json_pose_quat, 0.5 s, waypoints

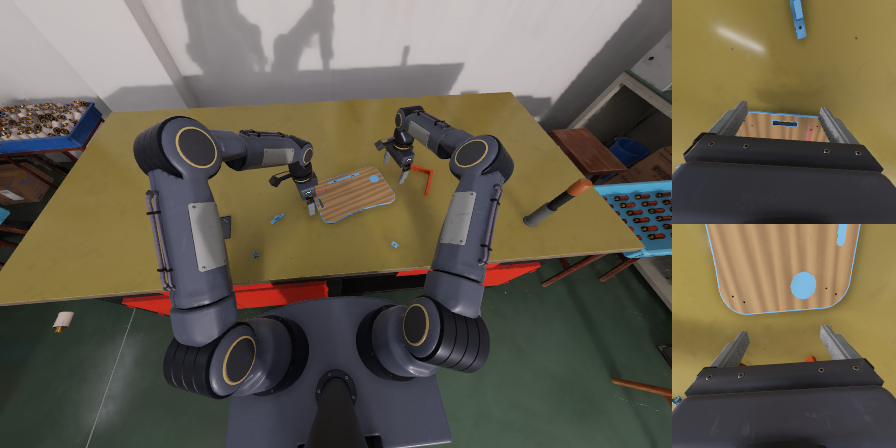R 648 -287 68, 0 0 -100, 95 31 0, 104. L 536 56 66, -1 0 -100, 95 31 -1, 104. Base. Camera 42 -7 718, 51 -4 -86, -9 -100 0
{"right": {"position": [0.648, -0.287, 0.068], "rotation": [0.000, -0.589, -0.808, -0.001], "gripper": 0.104}, "left": {"position": [0.536, 0.056, 0.066], "rotation": [0.001, -0.589, -0.808, 0.003], "gripper": 0.104}, "base": [0.000, 0.000, 0.000]}

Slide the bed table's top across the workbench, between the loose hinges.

{"right": {"position": [0.650, -0.290, 0.034]}, "left": {"position": [0.536, 0.048, 0.035], "rotation": [0.001, -0.593, -0.806, 0.003]}}
